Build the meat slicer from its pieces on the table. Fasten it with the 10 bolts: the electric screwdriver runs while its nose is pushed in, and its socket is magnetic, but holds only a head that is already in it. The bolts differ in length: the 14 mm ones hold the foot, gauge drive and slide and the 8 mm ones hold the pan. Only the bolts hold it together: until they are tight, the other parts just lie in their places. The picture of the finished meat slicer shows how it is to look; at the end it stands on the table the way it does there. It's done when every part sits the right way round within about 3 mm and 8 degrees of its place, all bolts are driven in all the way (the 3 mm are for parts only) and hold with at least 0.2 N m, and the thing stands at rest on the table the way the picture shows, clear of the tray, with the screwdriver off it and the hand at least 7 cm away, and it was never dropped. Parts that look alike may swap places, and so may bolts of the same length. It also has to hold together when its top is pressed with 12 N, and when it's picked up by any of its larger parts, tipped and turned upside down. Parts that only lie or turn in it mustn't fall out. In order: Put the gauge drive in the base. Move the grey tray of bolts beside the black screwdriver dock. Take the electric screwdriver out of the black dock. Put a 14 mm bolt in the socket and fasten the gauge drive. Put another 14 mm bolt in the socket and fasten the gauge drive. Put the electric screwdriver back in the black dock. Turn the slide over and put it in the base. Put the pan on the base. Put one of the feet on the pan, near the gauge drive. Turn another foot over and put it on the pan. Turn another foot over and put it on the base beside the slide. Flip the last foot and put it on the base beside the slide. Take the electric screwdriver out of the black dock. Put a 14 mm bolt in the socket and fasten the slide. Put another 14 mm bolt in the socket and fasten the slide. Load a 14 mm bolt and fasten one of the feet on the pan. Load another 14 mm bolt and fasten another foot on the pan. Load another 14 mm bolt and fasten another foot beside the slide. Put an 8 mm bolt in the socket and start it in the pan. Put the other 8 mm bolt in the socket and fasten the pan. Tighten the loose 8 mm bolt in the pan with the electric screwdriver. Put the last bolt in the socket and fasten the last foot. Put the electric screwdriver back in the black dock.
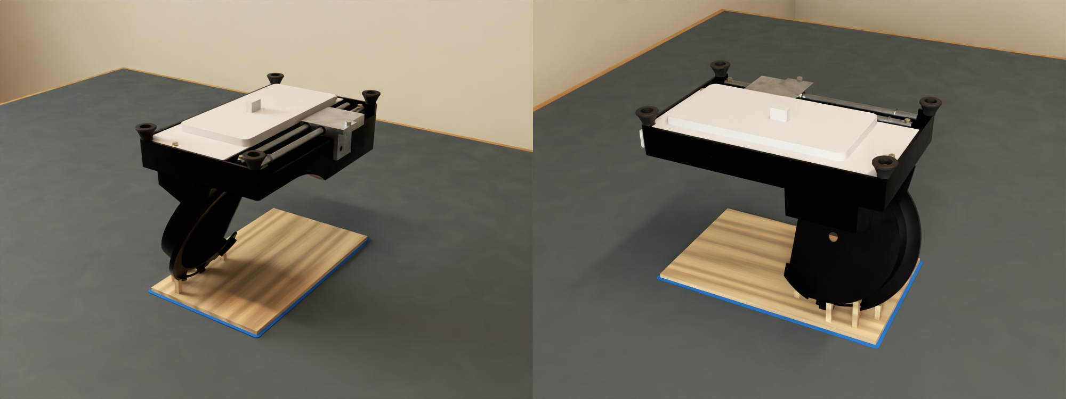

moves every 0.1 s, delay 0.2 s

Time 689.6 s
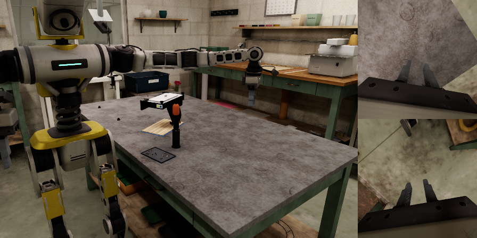C520 R400581379500600501596500529031e330542385 L582584525501600500460500408033e513539549

B465500499
L500500500 B459500499
B453500499
B447500500
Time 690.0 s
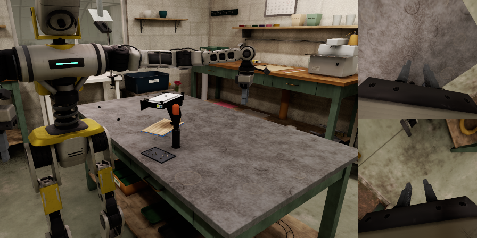C520 R393581388500600501596500528031e323542394 L575584534501600500460500408033e507539558

L499499501 B442500500
B438500499
R499500500 L500500500 B436500499
R499500500 L500500499500501500500 B433500499
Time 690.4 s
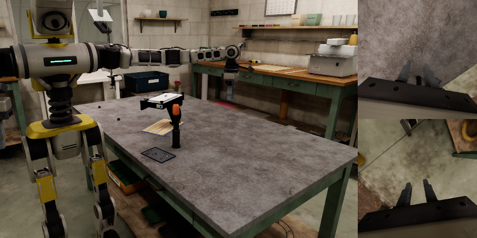C520 R379581407500600501596500528031e309542413 L562584553502600500460500408033e493539576

B431500499
B430500499
B430500499
B431500499
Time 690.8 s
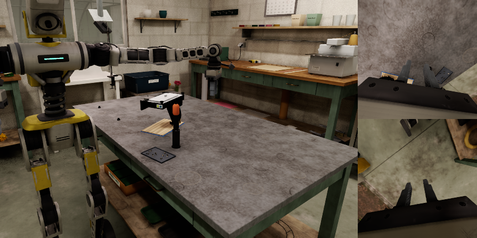C520 R361581431500600501596500528031e291542437 L544584576502600500459500409033e476539600

B433500499
B436500499
B439500499
B443500499
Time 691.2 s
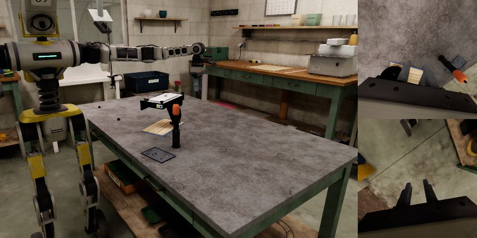C520 R342580456500600501596500528031e272542462 L526584600502600499458500409033e458539624

R501500500 L500500501 B448500500
B454500500
B460500499
L501501498 B466500499
